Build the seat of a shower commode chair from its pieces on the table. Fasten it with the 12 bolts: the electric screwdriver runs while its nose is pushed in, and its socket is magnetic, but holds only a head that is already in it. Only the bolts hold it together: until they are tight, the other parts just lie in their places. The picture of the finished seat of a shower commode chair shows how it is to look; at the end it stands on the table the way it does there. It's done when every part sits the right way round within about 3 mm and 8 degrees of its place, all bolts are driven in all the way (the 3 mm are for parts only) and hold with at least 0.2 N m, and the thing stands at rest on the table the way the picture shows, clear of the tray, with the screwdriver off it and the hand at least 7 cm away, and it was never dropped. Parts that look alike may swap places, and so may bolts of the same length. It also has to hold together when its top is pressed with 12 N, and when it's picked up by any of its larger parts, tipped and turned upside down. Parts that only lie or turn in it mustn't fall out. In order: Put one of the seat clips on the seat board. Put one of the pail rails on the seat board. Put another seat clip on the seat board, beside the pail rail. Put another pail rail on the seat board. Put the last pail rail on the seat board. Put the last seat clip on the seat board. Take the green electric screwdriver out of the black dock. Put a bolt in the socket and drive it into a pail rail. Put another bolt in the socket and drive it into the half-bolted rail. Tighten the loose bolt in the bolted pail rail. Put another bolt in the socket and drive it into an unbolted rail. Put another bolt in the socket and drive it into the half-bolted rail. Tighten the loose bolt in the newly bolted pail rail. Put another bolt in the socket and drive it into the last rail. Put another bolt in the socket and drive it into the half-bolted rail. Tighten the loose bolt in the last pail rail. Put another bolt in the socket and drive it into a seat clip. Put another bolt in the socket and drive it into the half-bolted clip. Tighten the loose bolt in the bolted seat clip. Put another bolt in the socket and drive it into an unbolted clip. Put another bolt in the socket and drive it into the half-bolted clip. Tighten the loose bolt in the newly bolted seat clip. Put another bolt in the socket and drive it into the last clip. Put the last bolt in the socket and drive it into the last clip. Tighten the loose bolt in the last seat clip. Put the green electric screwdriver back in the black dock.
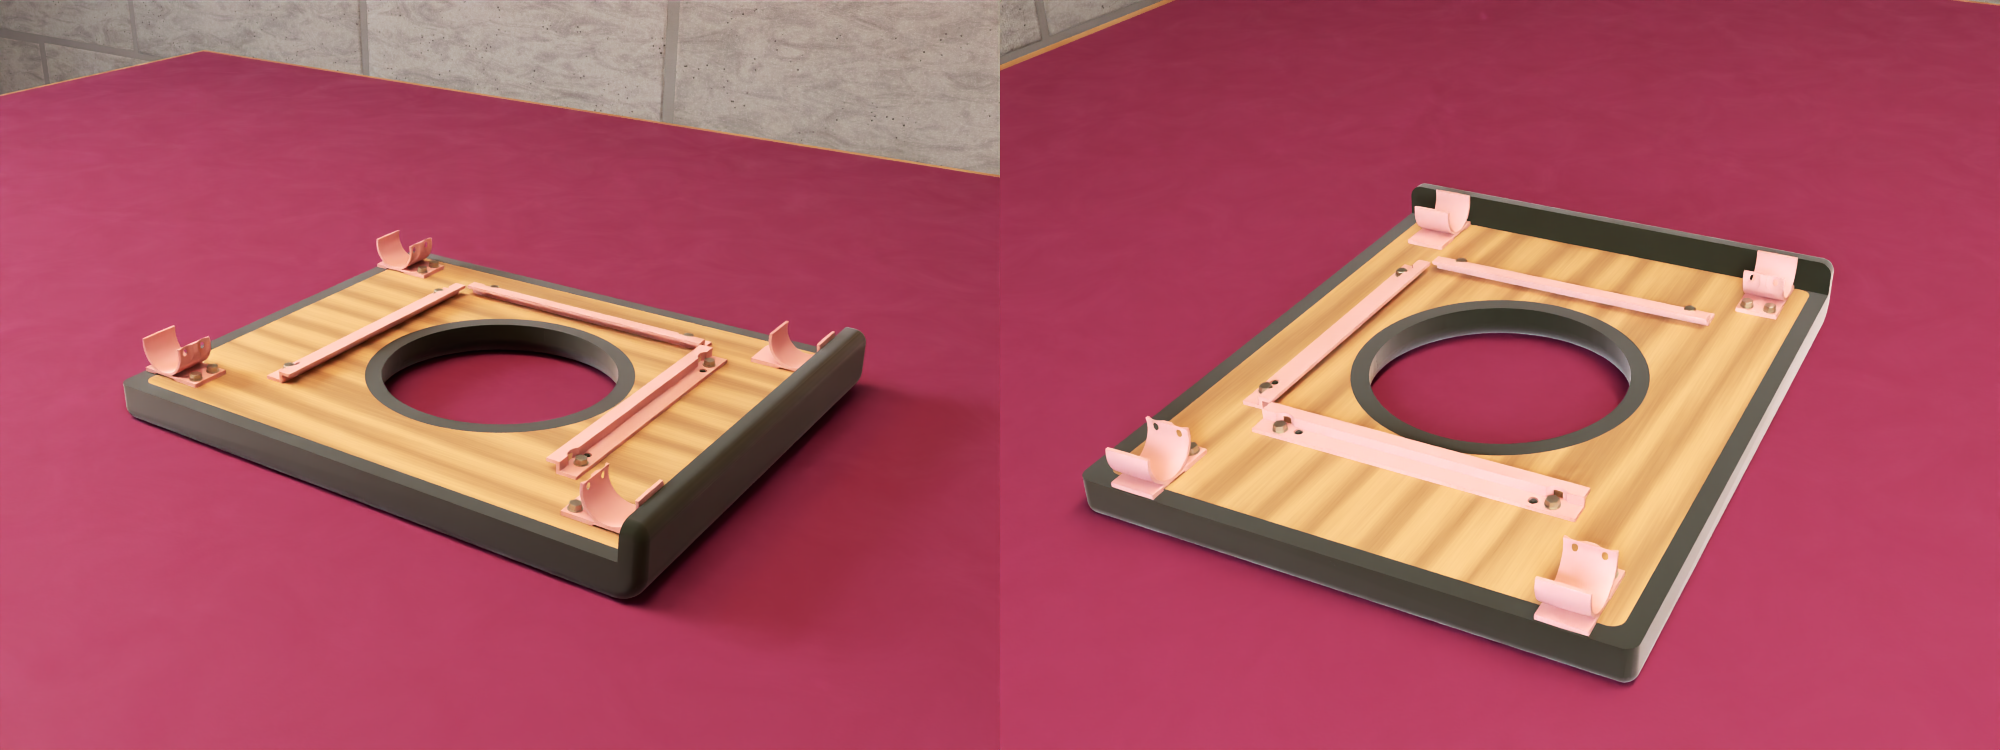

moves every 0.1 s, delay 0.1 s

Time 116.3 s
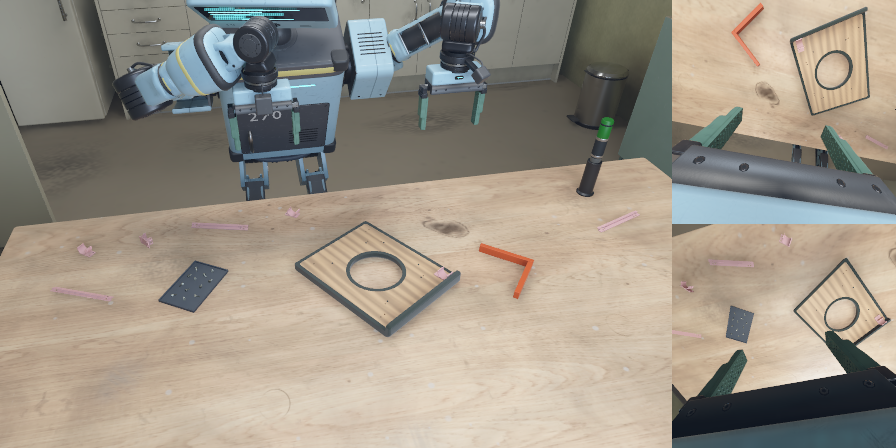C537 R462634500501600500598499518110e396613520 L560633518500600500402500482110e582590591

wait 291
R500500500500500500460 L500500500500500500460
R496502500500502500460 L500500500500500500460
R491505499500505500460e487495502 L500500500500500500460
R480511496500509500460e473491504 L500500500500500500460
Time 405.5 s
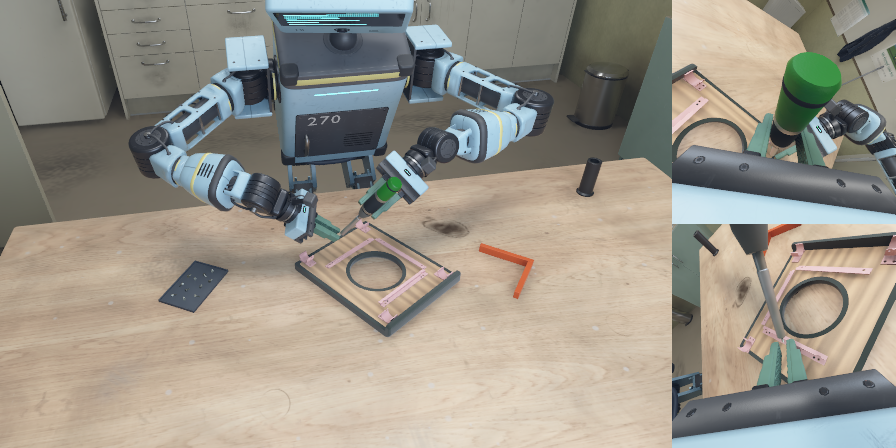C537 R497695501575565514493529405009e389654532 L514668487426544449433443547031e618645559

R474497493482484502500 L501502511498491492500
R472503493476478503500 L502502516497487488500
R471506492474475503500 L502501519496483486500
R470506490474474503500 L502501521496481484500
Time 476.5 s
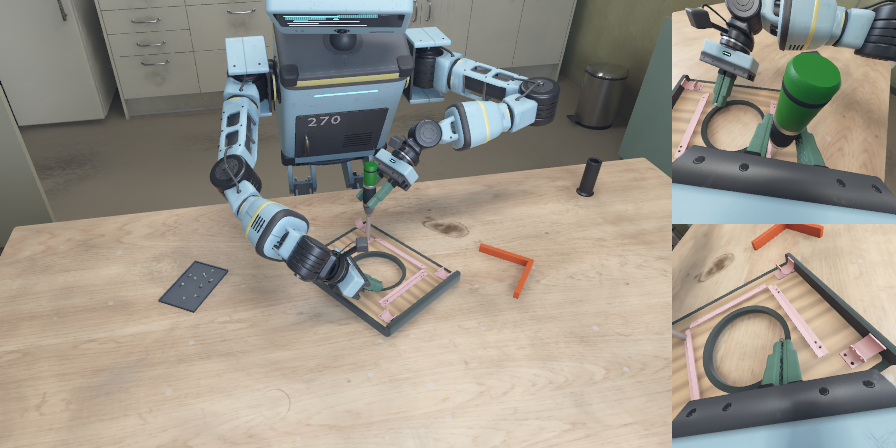C537 R522711473569566530540500408002e439668519 L514682514433556452442500582031e624641564

hold
hold
hold
hold
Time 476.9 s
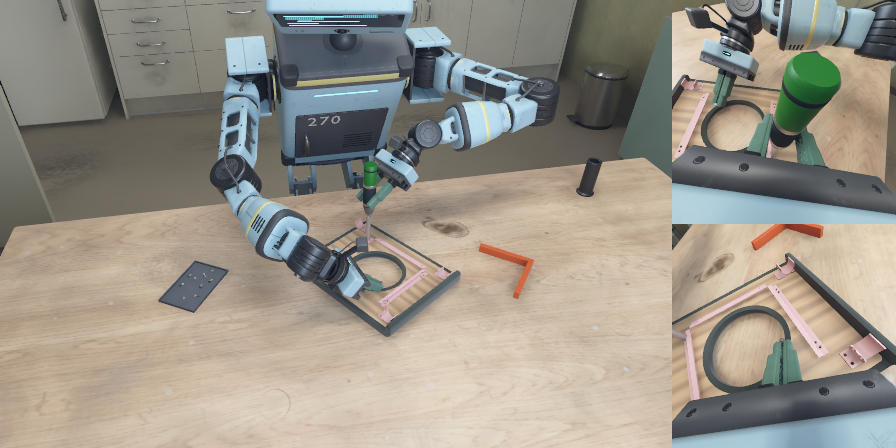C537 R522711473569566530540500408002e439668519 L514682514432556452442500582031e624641564

hold
hold
hold
hold
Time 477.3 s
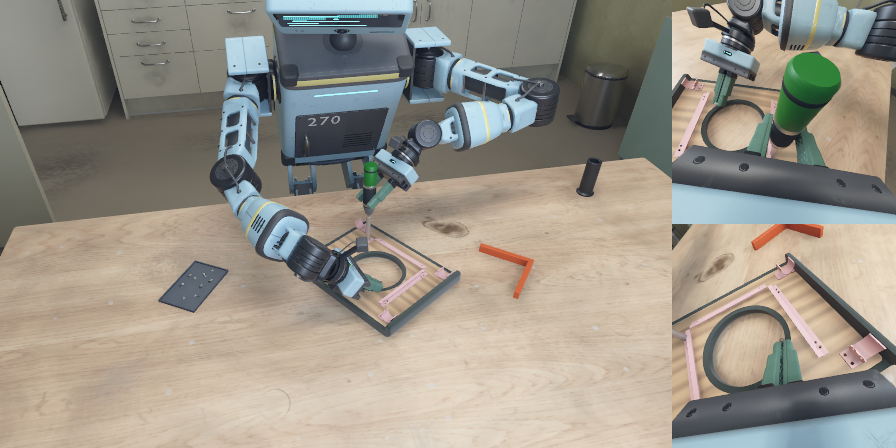C537 R522711473569566530540500408002e439668519 L514682514433556452442500581031e624641564

hold
hold
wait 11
L501503499
L501499499
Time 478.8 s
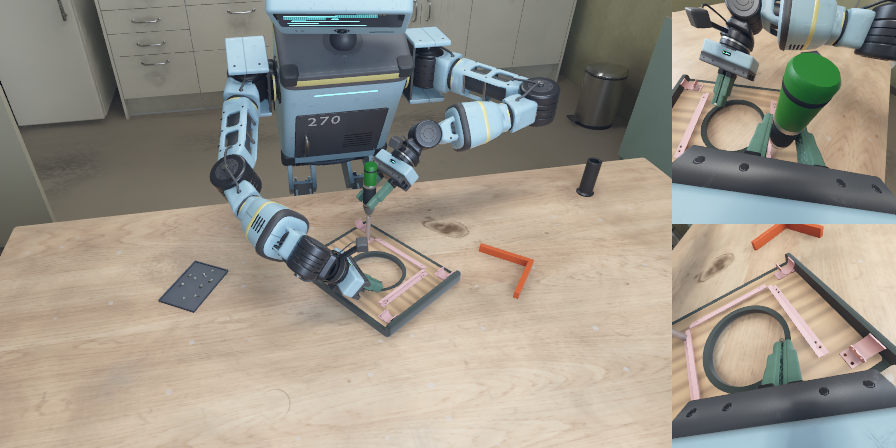C537 R522711473569566530540500408002e439668519 L514681514432556452442500582031e624641564

L501496499
L501494500
L501489500
L501484500e500484500
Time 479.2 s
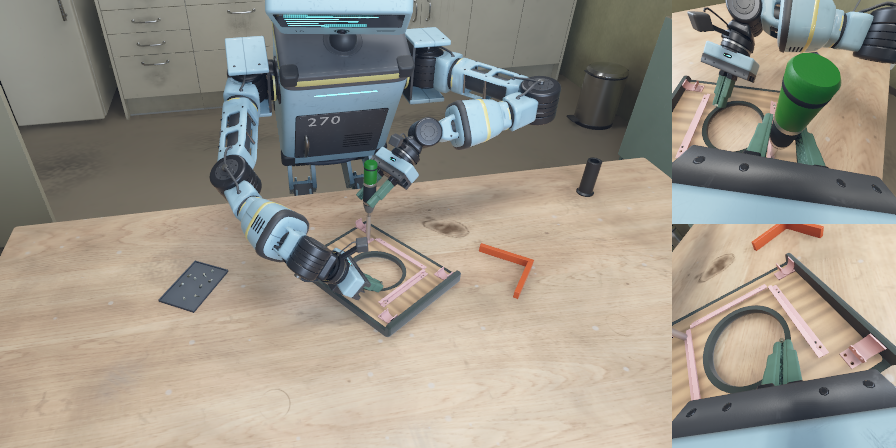C537 R522711473569566530540500408002e439668519 L514679514433557452442500581031e624639564

R499502500e500497500 L500484499
R499497499 L500486499
R499489501500501501500 L501486496503497500500
R497480505501502501500 L502487494508491500500
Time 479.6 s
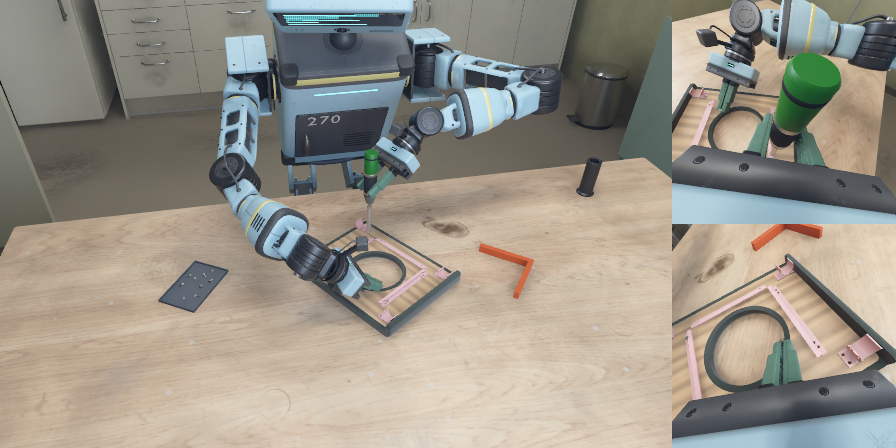C537 R522709473568567530539501408002e438666518 L515673513434558452441498580031e624633564

R490475511503505501500 L502487489513485500500
R482480520506510502500 L503493484518478499500
R476487527509514502500 L504497480520474499500
R472488530510515502500e445500513 L504496479519472499500
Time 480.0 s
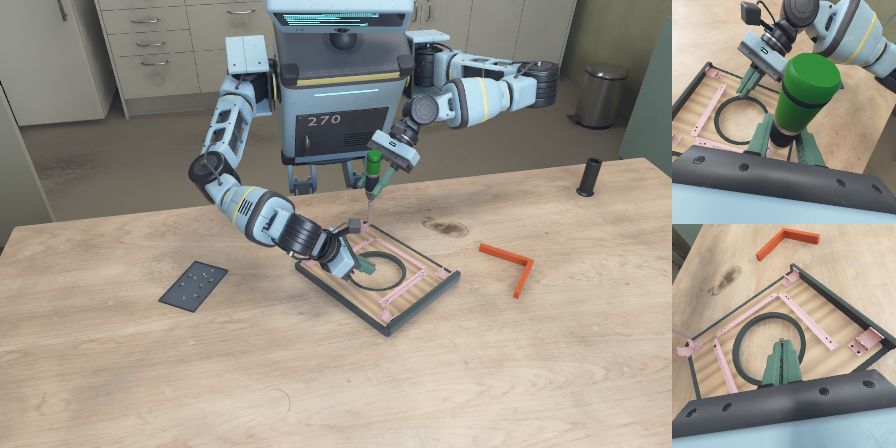C537 R515700480570567525526508404002e421666520 L516669507449570450420482557031e617627558

R471489531510515501500 L505495480518471500500
R471490532510515501500 L505494482516470500500e474482485
R472492531510514501500 L504495483514469499500
R473492530510514501500 L504496483512469499500
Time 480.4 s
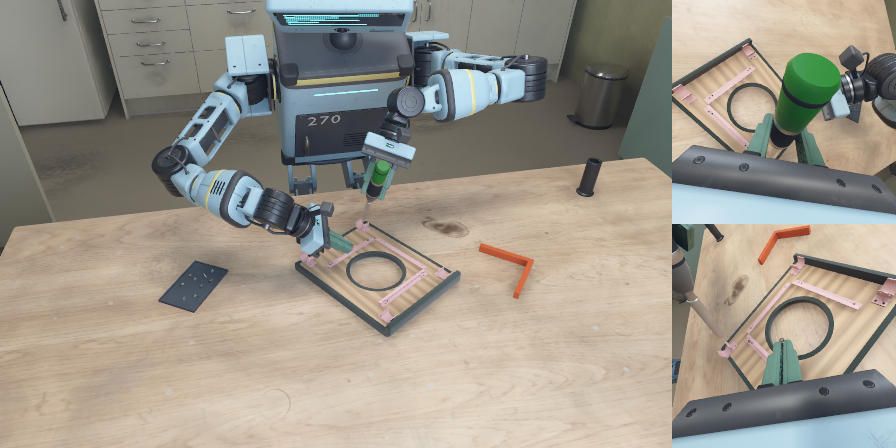C537 R501696495574565517501524403002e399664528 L518667498475584452404473504031e606620552

R482497524508511501500 L505497483511468499500
R496501515504506501500 L505496482509467498500
R504505507502502500500 L505495482507467498500e467486489
R506504503 L506495482505467498500
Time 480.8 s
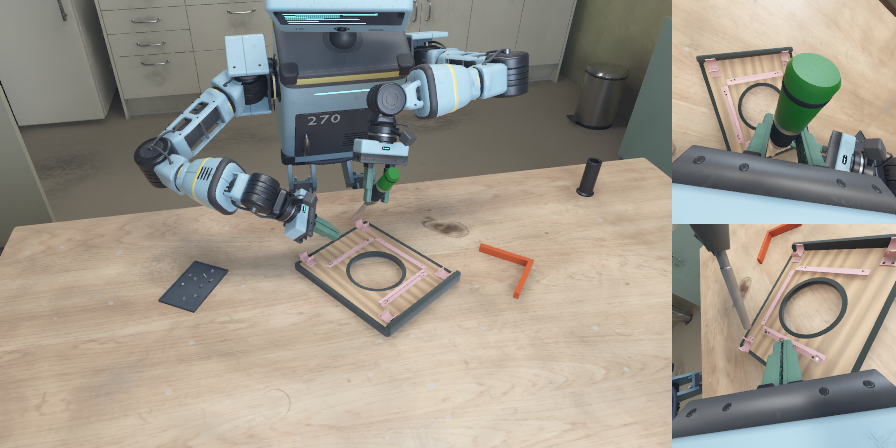C537 R499696501575564515493530405002e392663533 L521666490499590457414478455031e593615546

R504503501 L504496486503472498500
L500501492501480498500
L498504498500489499500
L497505501
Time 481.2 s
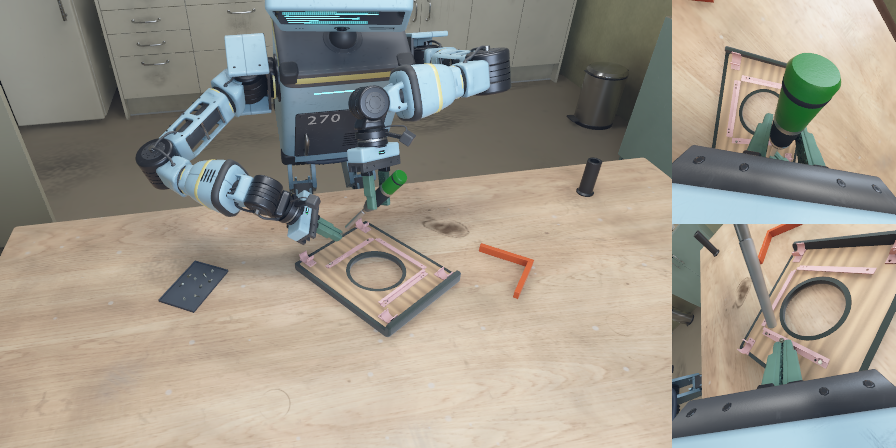C537 R500697501575564515493530405002e392664533 L521666487512591460427481434031e583613543

L497503502500499500500
L498501501
hold
hold
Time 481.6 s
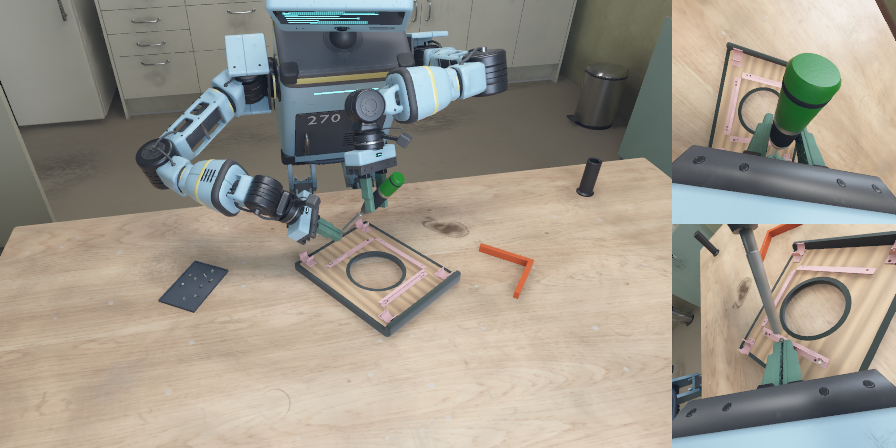C537 R500697501575564515493530405002e392664533 L520667487512591460428481433031e582614543

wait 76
L499502501
L499505502
L498507502
R500499500 L498505501
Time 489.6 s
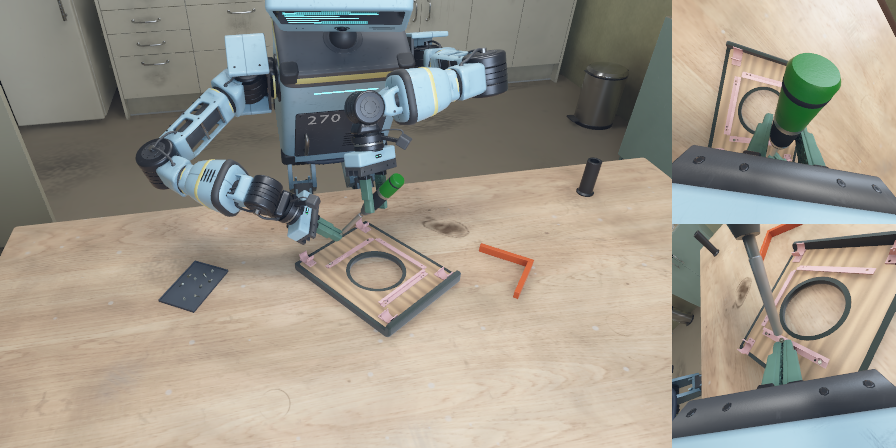C537 R500697501575564515493530405002e392664533 L520669488512591460428481433031e582615543

L498503501
L499502501
L499501501
L499501501
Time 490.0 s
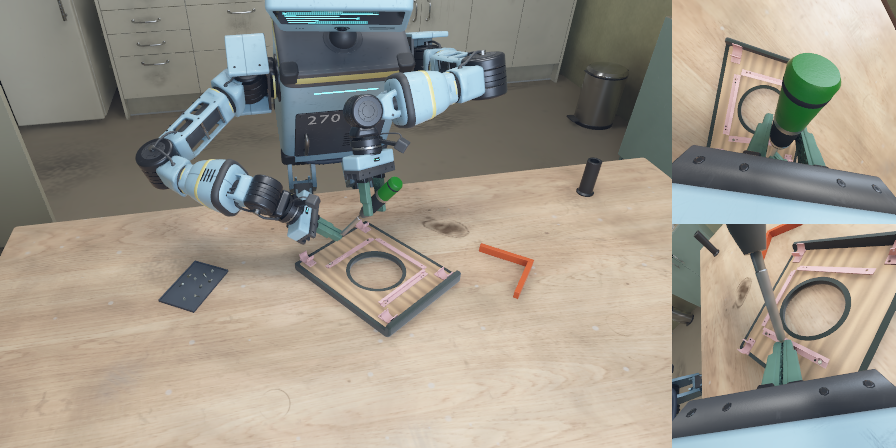C537 R500697501575565515493530405002e392664533 L519671488512591460428481433031e582615542

R500499500500500500500 L499501501
R500499500
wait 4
L500500500
L500499499
L501499500
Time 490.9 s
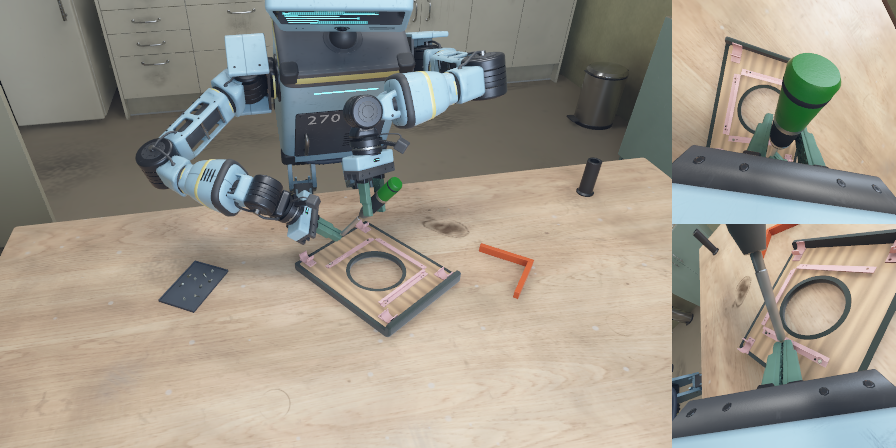C537 R500697501575565515493530405002e392664533 L519671488512591461428481433031e582615542

L502499501
L501499502
L499498502
L498498501
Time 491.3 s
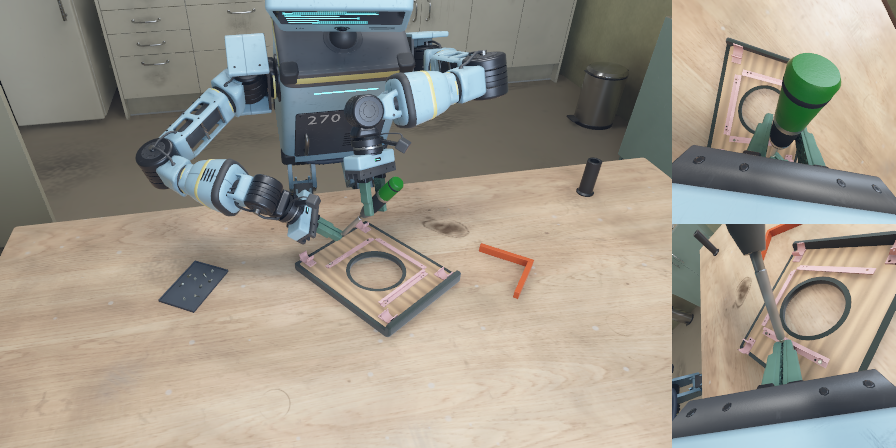C537 R500697501575565515493530405002e392664533 L519670488512591460428481433031e582615543

L497499499
L498500498498504501500
L499501498494510504500
L500500499491514505500
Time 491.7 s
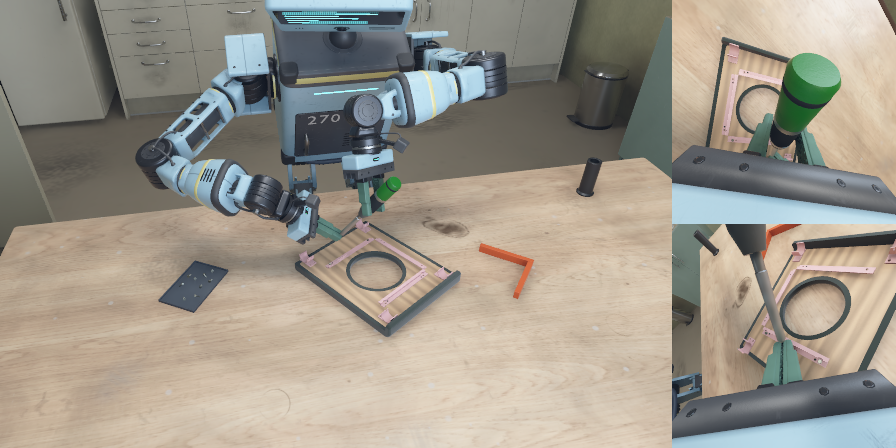C537 R499697501575565515493530405002e392664533 L518670488507590456424476439031e585616543

L499499499491515505500
L498499499491516505500
L498499499490516505500
L498499499490516505500
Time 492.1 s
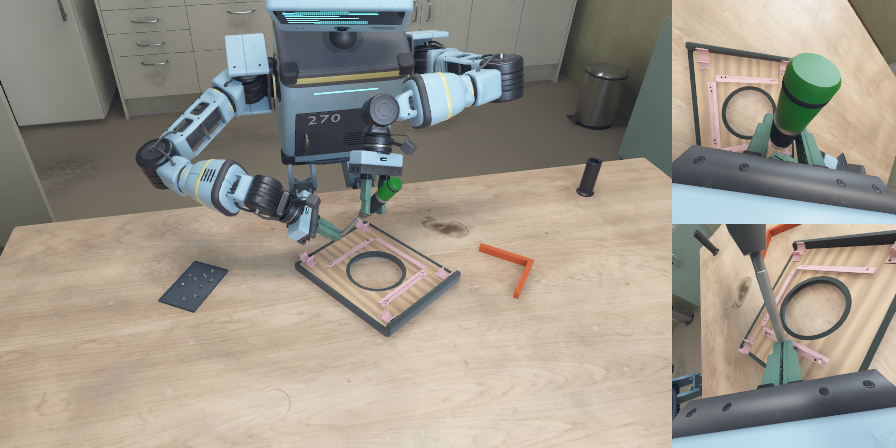C537 R500697501575565515493530405002e392664533 L517670487485581443415460466031e596619546

L498499499491515505500
L498499499491515505500
L497499500490516505500
L497499500490516505500
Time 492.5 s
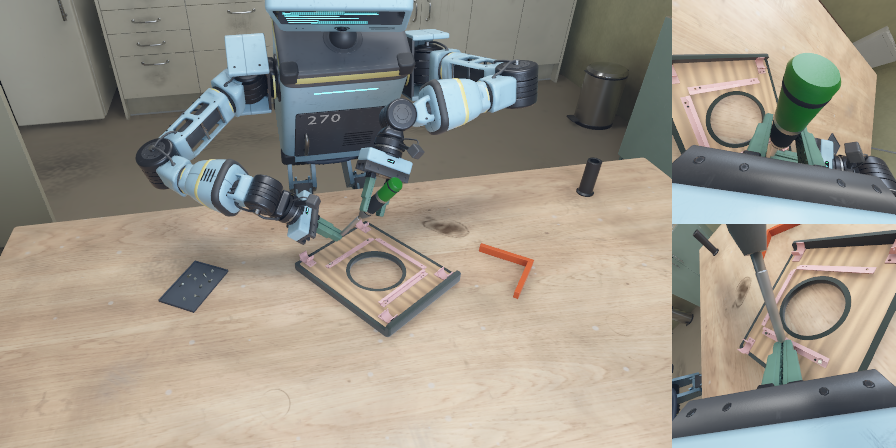C537 R500697501575565515493530405002e392664533 L517670487467572439414451489031e605625550

L498499500490516505500e518510510
L498499500490515505500
L498498500490515505500
L498497500490515505500
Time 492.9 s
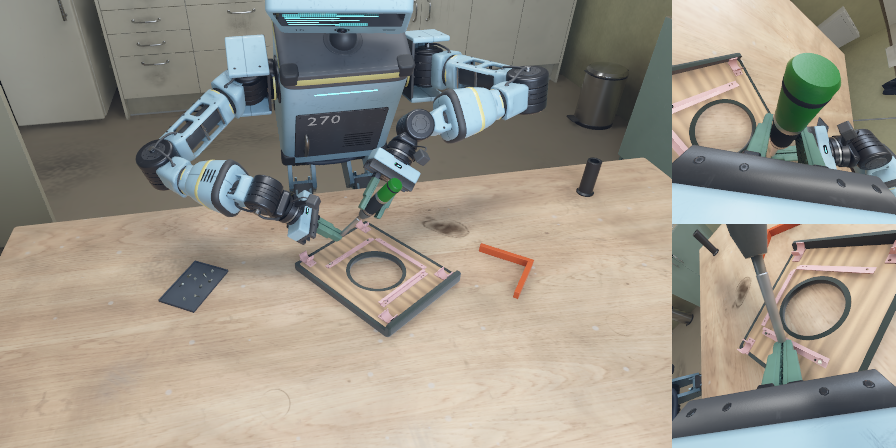C537 R500697501575565515493530405001e392664532 L515669487445558440420444520031e613630555

L499498500490515505500
L499499501490516505500
L498499501490516505500
L499498501492512503500
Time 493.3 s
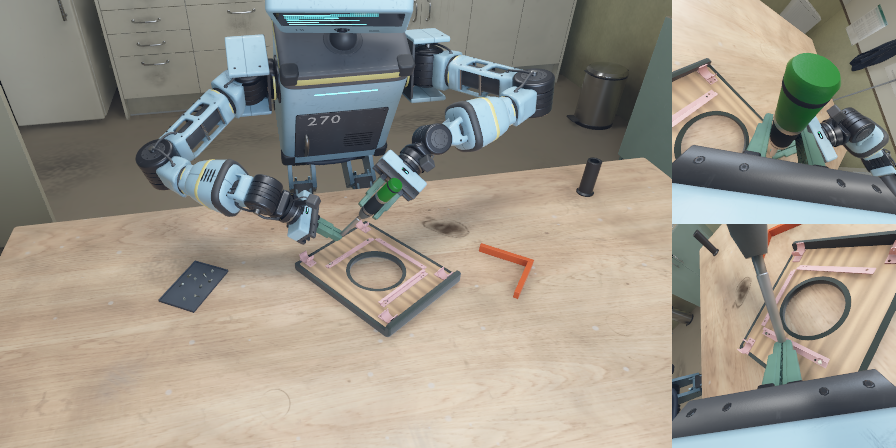C537 R500697501575565515493530405001e392664532 L515669487429546446431442542031e618632558

L500497500496505501500
hold
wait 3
L501499500
hold
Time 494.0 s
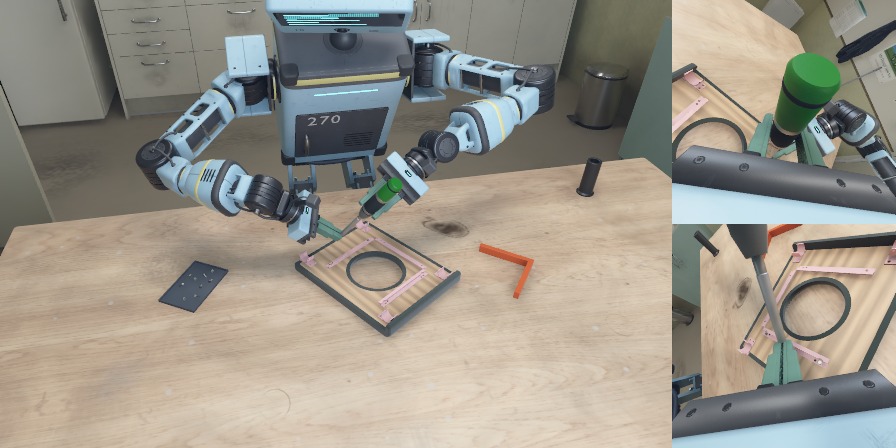C537 R500697501575565515493530405002e392664532 L514668487426543448434442547031e618631558

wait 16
L500499500
hold
R500501500500500500514
R500501500500500500508 L500499500
hold
hold
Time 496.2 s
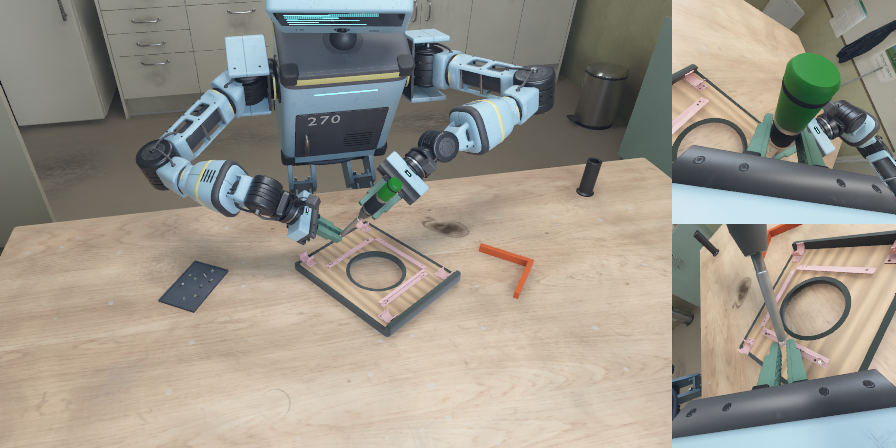C537 R500697501575565515493530405009e392665532 L514668487426543448433443547031e618631558

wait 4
R500499500
R497497500
R492494499
R484492497494495501500 L504500500499499498500
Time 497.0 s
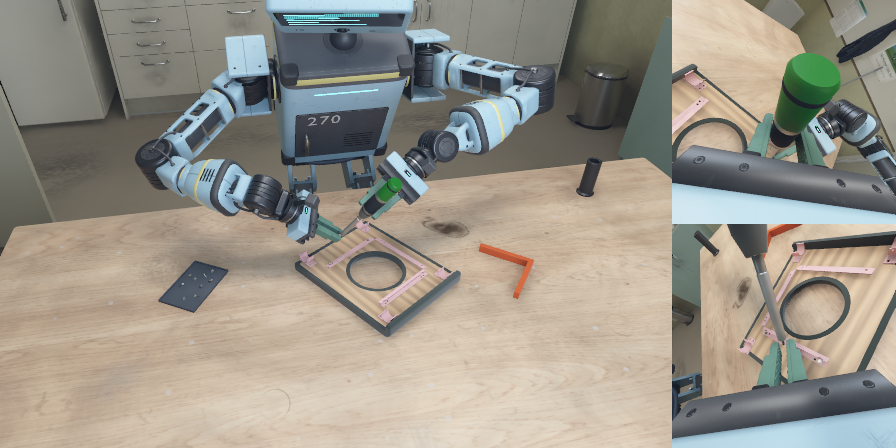C537 R498696501575565515493530405009e391664533 L514668487426543448433442547031e618631558

R478493496487489501500 L509500500497497495500
R475497496481483501500 L519500500495494491500
R476502496476478502500e491493507 L528500500493491487500
R476504495473474502500 L536500500492489483500
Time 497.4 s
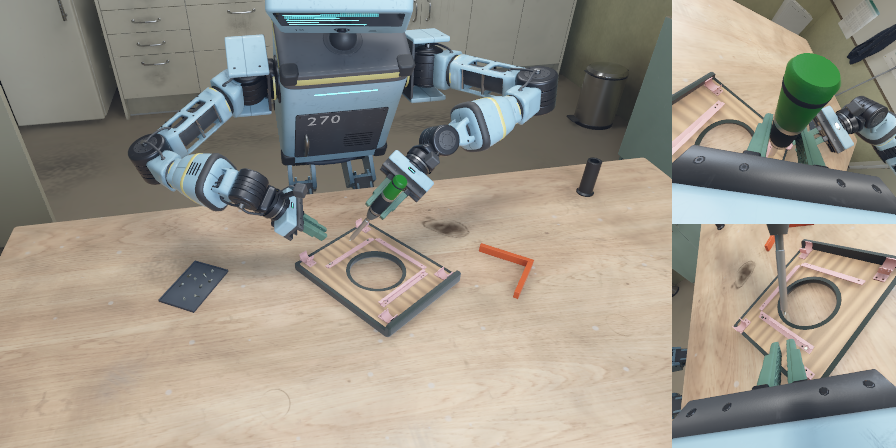C537 R488694499570570514515504401009e387661536 L522669487437548439423455545031e621632562

R474505496473473502500 L540499501492487480500
R472507496475472503500 L543501502493487479500e509489512
R473505494475472503500 L543500502493488479500
R474505494475471503500 L537505501495490482500
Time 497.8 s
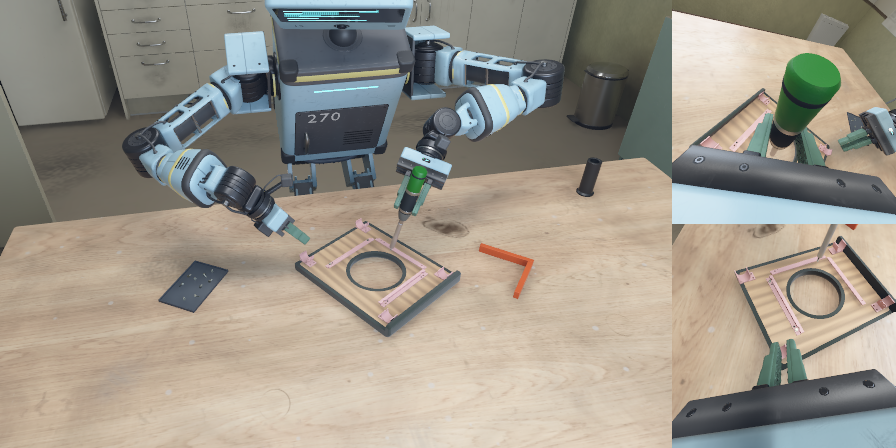C537 R475697496561578512558466426009e383658539 L542669488469556423405489531031e626628567

R475507496477470503500 L527513501497492486500
R475503495477470503500 L516515500498495491500
R475503495478469504500 L506517500
R474504496479468504500 L501514501
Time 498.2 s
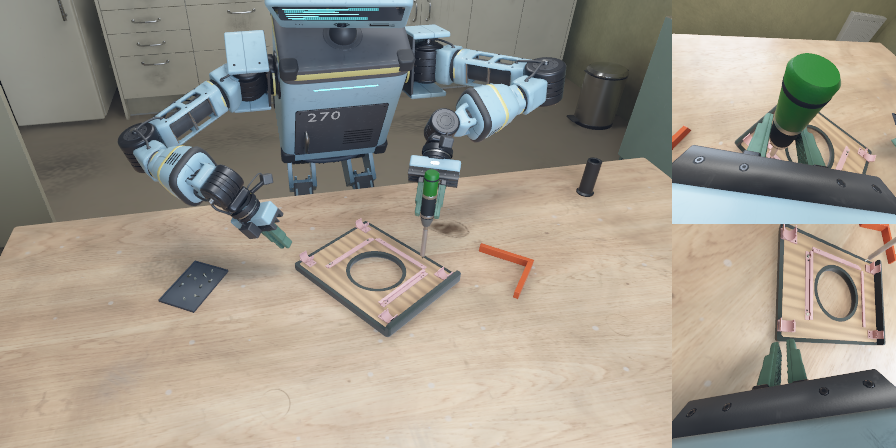C537 R465699495552585510584452473009e380657541 L548675488480557420403500525031e626631567

R473504496480468504500 L500508501
R473504496481468504500 L500504501
R473504495481467504500
R474505495482466504500
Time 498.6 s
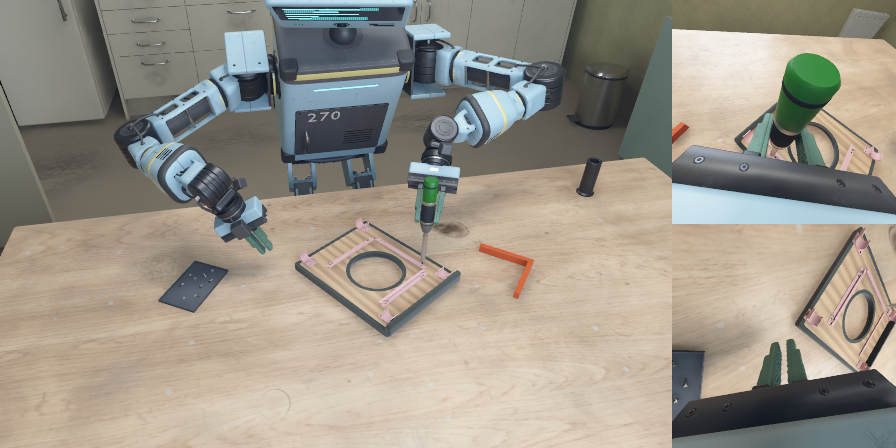C537 R454700493544590508587456522009e377656544 L548677488479557420403500525031e626632567

R475505496484466504500
R474505496485466505500
R472504495485466505500
R473504494486465505500
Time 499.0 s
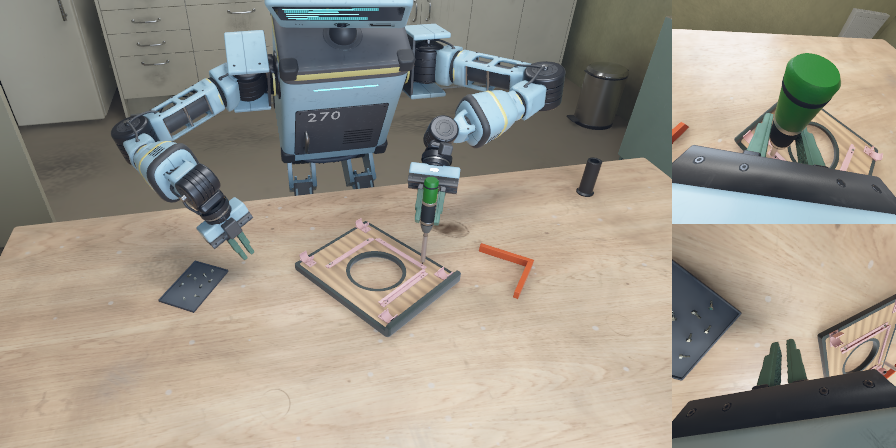C537 R443702491534594506565472570009e375654546 L548677488479557420403500525031e626632567

R473503494487464505500
R474503494488464505500e495495502
R474504494489464506500 Le499496499
R474504495490464506500
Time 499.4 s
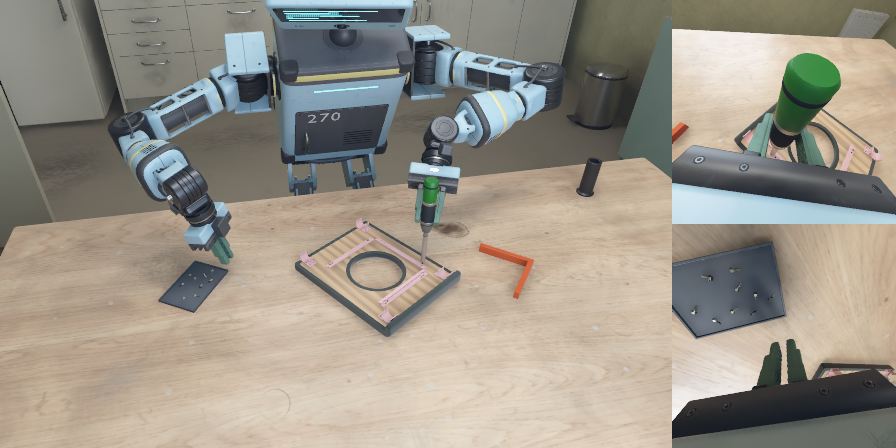C537 R431704488523597505520491597009e373653548 L548678488479557420403500525031e626632567

R474502495491464506500
R473504496492463506500
R473504495493463506500 L500500500
R472504495494463507500
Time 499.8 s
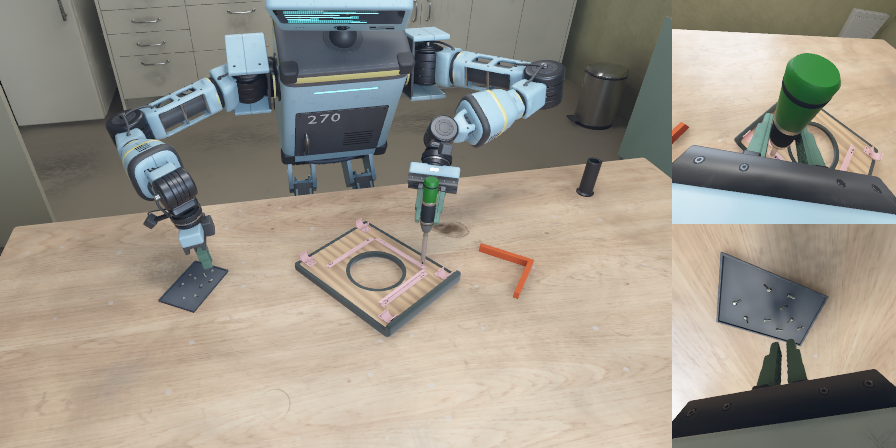C537 R420706486513599502467502594009e371652550 L548677488479557420403500525031e626631567

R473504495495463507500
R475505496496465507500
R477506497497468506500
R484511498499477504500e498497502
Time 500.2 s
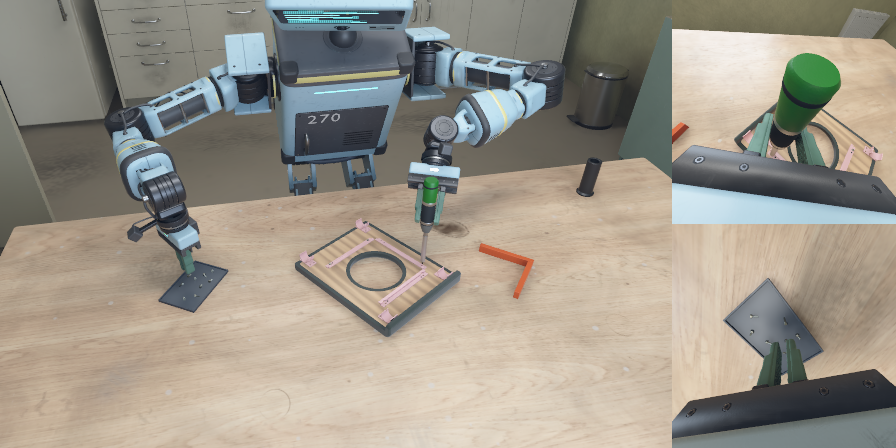C537 R408708484502600500421501562009e370651551 L548677488479557420403500525031e626631567

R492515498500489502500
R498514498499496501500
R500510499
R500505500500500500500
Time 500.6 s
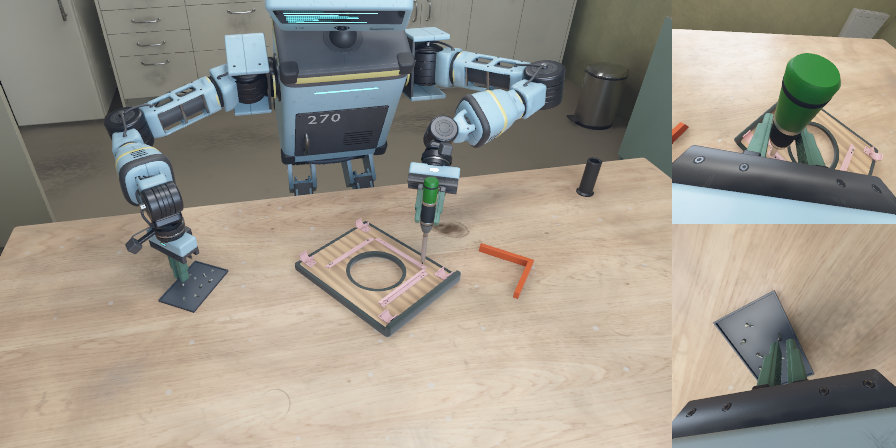C537 R407713483500600500417501556009e370652551 L548677488479557420403500525031e626631567

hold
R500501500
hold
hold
